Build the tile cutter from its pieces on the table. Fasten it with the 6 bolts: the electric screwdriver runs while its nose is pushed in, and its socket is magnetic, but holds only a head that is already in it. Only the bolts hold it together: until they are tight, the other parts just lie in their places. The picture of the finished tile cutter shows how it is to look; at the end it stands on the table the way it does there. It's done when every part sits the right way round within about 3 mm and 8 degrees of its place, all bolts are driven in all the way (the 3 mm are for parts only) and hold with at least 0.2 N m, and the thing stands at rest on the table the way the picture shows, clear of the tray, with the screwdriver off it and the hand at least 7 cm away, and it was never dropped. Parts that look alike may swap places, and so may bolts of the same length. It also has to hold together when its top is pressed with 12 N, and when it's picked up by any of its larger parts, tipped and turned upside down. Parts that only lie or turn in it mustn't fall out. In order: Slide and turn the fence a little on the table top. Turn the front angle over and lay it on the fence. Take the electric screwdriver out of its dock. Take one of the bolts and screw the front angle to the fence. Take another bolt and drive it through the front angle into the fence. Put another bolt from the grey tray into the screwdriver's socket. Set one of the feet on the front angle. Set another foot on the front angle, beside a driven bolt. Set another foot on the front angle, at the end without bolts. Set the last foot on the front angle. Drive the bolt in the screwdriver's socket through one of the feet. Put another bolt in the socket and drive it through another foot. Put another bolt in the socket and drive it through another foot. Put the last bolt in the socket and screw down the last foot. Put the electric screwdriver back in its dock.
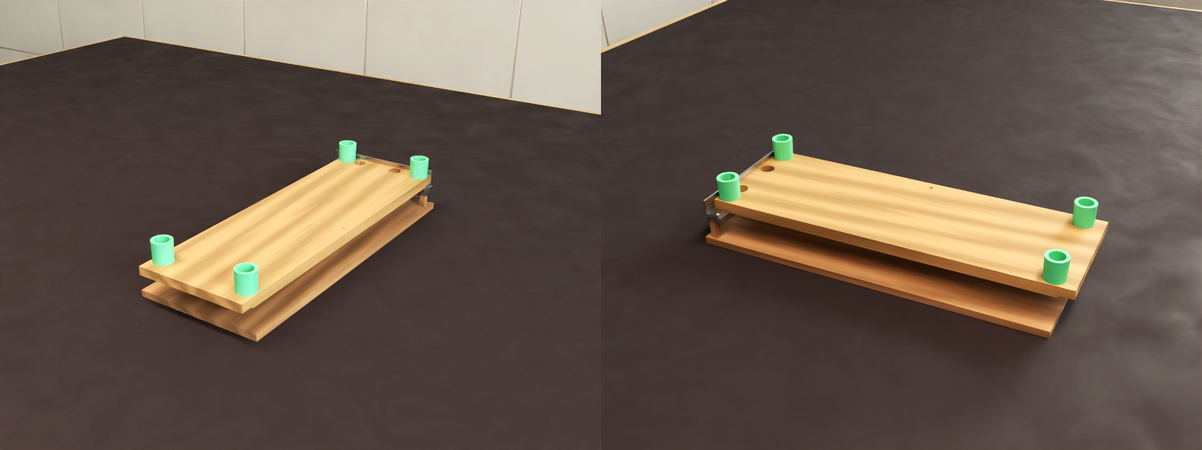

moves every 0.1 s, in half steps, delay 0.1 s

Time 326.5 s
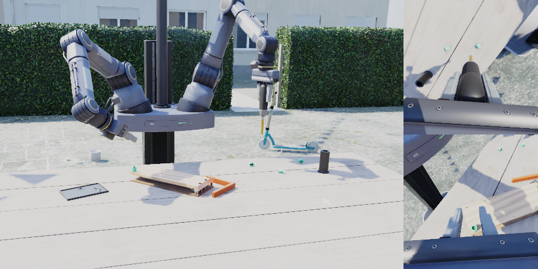C513 R435589615557557559571503429029e381502634 L566559665500600500432500574036e533459723

hold
hold
hold
R499504502 L499500502
R501516503e498518499 L499514502e497514496
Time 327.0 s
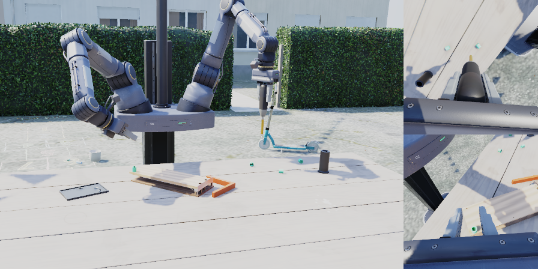C513 R435589615557557559571503429029e381503634 L566559665500600500432500574036e533459723

R499532502e500536500 L498530503e497534496
R499546502e500548500 L498542503e498550499
R499550502e500554500 L499548502e500556500
R501552503e500556500 L501550503e500558500
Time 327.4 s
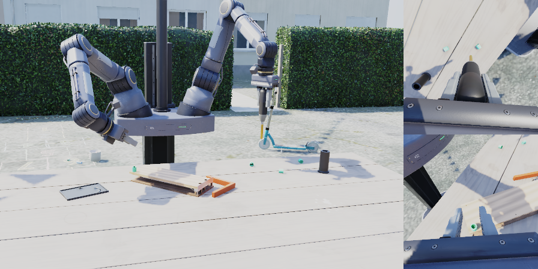C513 R435597615557557559571503429029e380512634 L566568665500600500432500574036e533468722

R501546503e502552501 L501544503e497556501
R499536502e503542504 L499534502e495548502
R499520502 L499518502e495534502
hold
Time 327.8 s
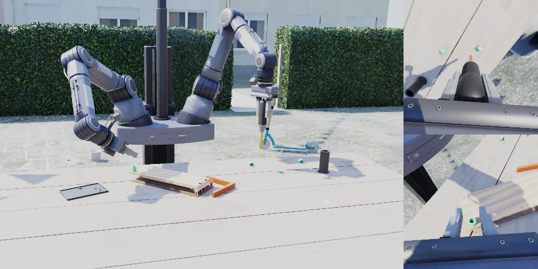C513 R435607615557557559571503429029e380521634 L566577665500600500432500574036e532477723

hold
L499498502
hold
hold
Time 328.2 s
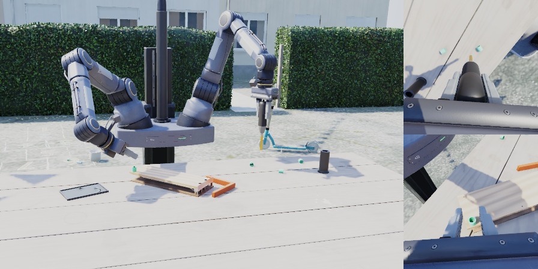C513 R435607615557557559571503429029e381521634 L566577665500600500432500574036e532477723

hold
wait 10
B500502500
B499507500
B498515500
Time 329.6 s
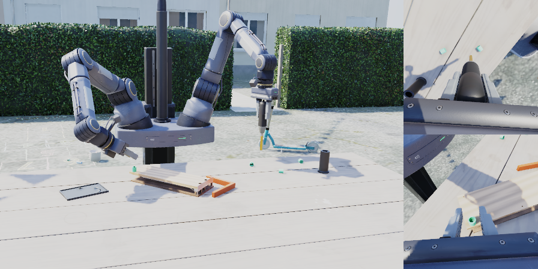C513 R436607615557557559571503429029e382521635 L567577666500600500432500574036e533477723

B497523500
B495530500
B494537501
B494544501
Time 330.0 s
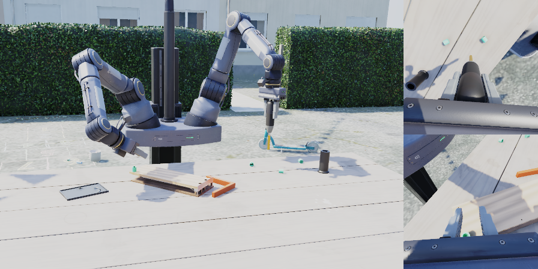C513 R448607621557557559571503430029e394521640 L579577671500600500432500573036e545477729

B493550500
B492555500
B491559501
B491564501
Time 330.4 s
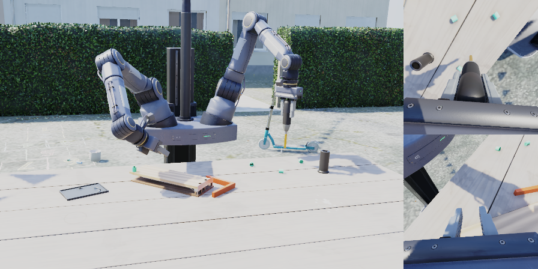C513 R471607630557557560571503430029e416521649 L601577680500600500432500573036e567477738

B490566500
B490569500
B490570501
B490569501
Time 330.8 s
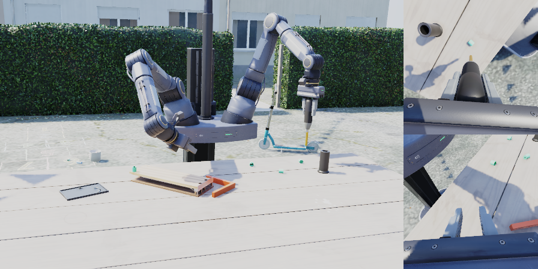C513 R499607642557557560571503430029e444521660 L629577692500600500432500573036e595477750

B490568501
B490567501
B490565500
B491562500
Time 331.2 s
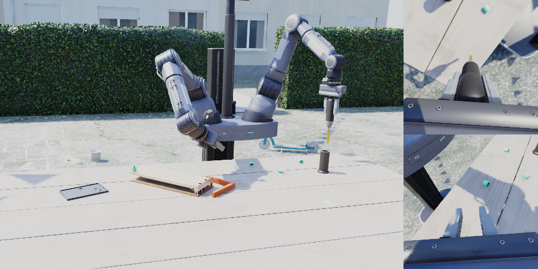C513 R526607653556557560571503430029e471521672 L657578704500600500432500573036e623477762

B492558501
B493552501
B493547500
B494539500
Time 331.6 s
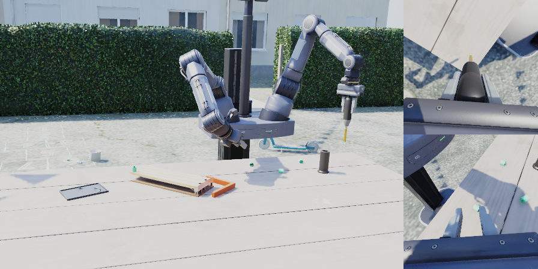C513 R549607663556557560571503430029e493521681 L679578714499600500432500573036e644477771

B495534500
B496526500
B497520500
B499511501
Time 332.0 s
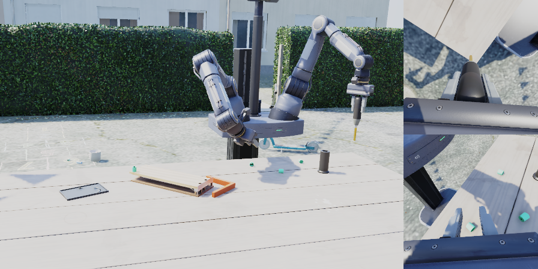C513 R560607668556557560571503430029e505521686 L691578719499600500432500573036e656477776

hold
hold
hold
hold
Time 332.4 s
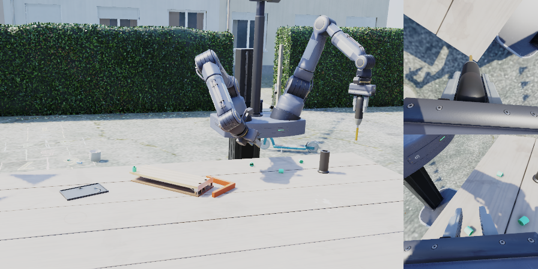C513 R561607668556557560571503430029e506521686 L691577719500600500432500573036e657477776

hold
hold
hold
hold
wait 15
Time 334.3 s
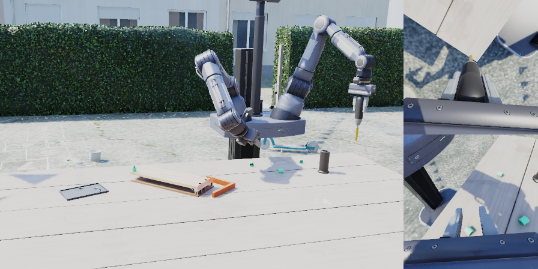C513 R561607668556557560571503430029e506521686 L691578719500600500432500573036e657477776

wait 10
R501500503501500503500
R503502502501502507500
R508504498500504516500
R512506495500504525500
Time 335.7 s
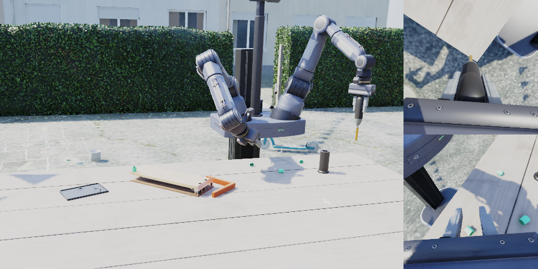C513 R562608667553560560570508429029e508520686 L691577719500600500432500573036e657477776

R519506495498506531500
R521508496499506534500
R522512494498508536500
R518514492498510536504
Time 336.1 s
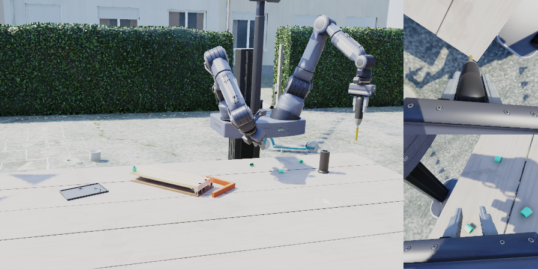C513 R566610666540571557562525426029e518516685 L691578719500600500432500573036e657477776

R516516493497510535500
R516516493497510535500
R515516490494510536500
R514514487492510535505
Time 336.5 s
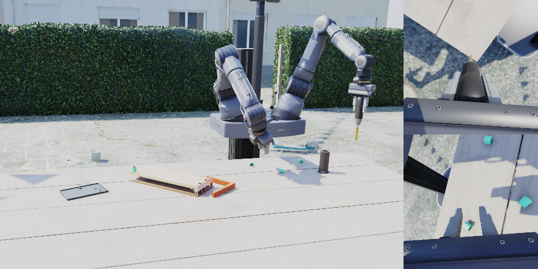C513 R570614663524581553548538421033e530514685 L691578719500600500432500573036e657477776

R514514487492512535500
R513514489491512532497
R514512487490512531500
R515512486489512533500
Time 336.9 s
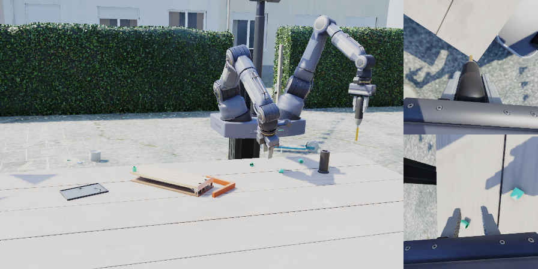C513 R573617660507588547530544415034e542514686 L691578719500600500432500573036e657477776

R516512484489512533507
R517510486487514532500
R515508486485514531500
R513506485483512530500
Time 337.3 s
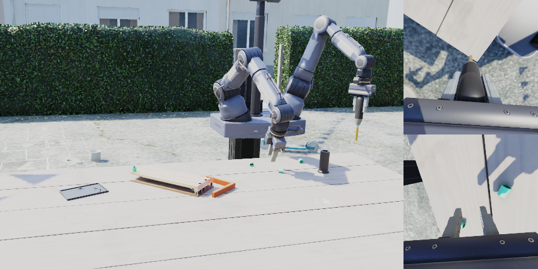C513 R577620657489591540509541409031e555516687 L691578719500600500432500573036e657477776

R513506485483512530500
R514504483483514527500
R514506483480514528500
R516506484480514528500
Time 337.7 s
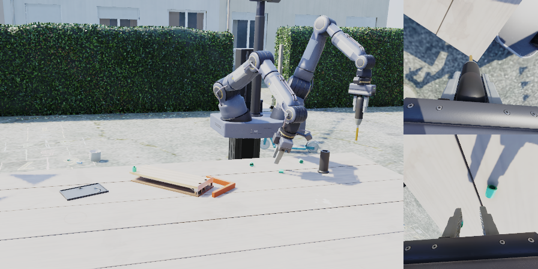C513 R580621653472591530492529405031e568520690 L691578719500600500432500573036e657477776

R516506484481512526500
R515508481479512525500
R515510481477512524500
R516510484478512522500
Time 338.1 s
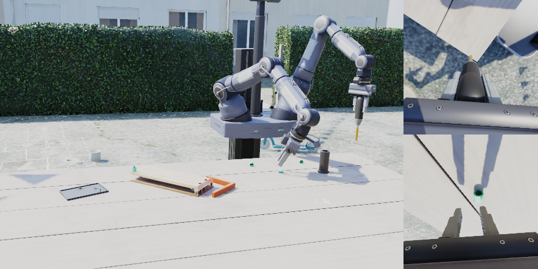C513 R584623648457588520478511403031e579527694 L691578719500600500432500573036e657477776

R514506487483508518500
R507504492489504512500
R502502497
R498500499497502501500
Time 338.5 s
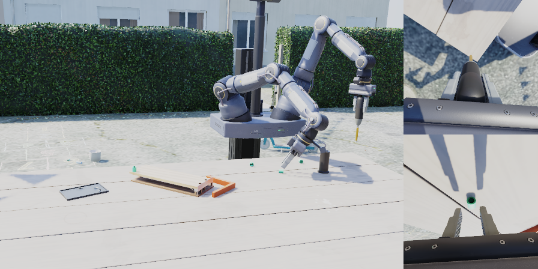C513 R587625646449585514473500404031e584533695 L691578719500600500432500573036e657477776

hold
R497500501500500500500
hold
hold
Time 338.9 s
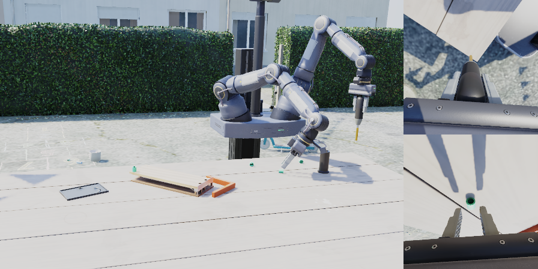C513 R587625646449585514473500404031e584533695 L691578719500600500432500573036e657477776

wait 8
R499498502
hold
hold
hold
R497502501
R497510501
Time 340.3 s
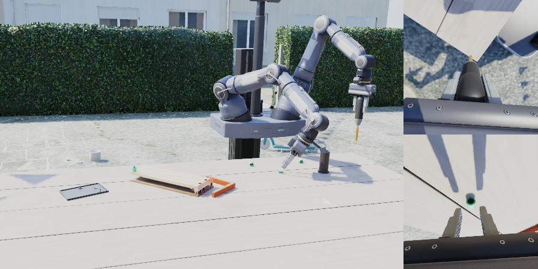C513 R587625646449585514473500404031e584533695 L691578719500600500432500573036e657477776

R497520498
R497524498
R496524500
R497516501
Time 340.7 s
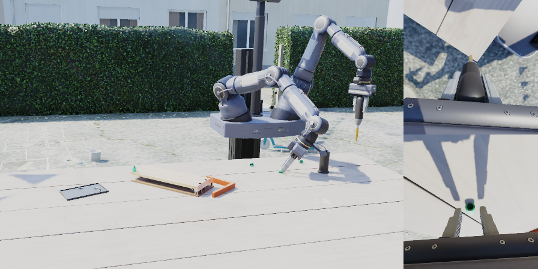C513 R586629645449585515473500404031e584537694 L691578719500600500432500573036e657477776

R497508501
hold
hold
R497500501500500500480
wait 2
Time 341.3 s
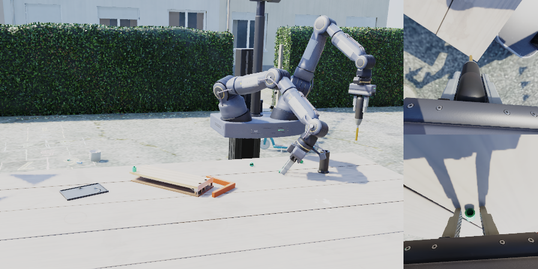C513 R586631645449585515473500404031e584538694 L691578719500600500432500573036e657477776

hold
hold
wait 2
R496500503500500500492
hold
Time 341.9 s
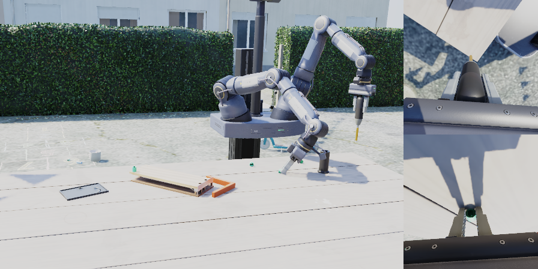C513 R586631645449585515473500404017e584538694 L691578719500600500432500573036e657477776

hold
hold
hold
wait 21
R499498502
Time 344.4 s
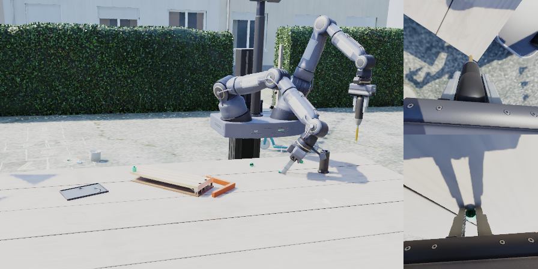C513 R586631645449585515473500404017e584538694 L691578719500600500432500573036e657477776

R499488502
R496474500501496498500
R486460492505484498500
R475456484512468500500
R462464474519454499500
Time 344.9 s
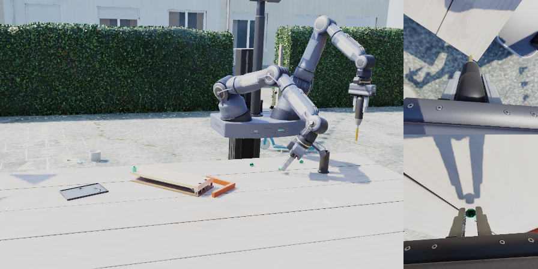C513 R584625644448585513481503402017e583532695 L691578719500600500432500573036e657477776

R452478466522448498500e468478484
R447486463523444499500
R449490464522442501500
R449492464524442502500
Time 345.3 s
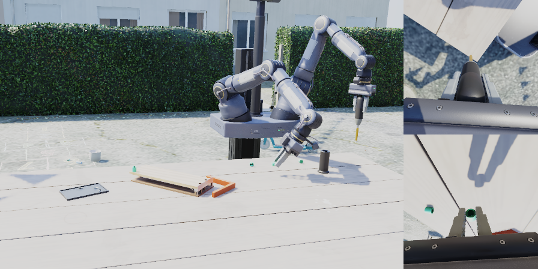C513 R574621637445584505521519404017e576527692 L691578719500600500432500573036e657477776

R447492463525442505500
R448494466525444505500
R449492464525442505500
R451494465526444508500
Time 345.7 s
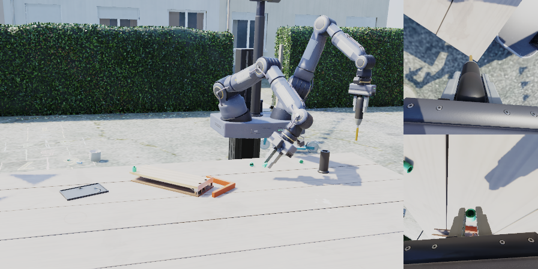C513 R563619629443582495559537428017e569524689 L691578719500600500432500573036e657477776

R448494466525444509500
R447494463525444512500
R451494461525446512500
R453494462526444515500
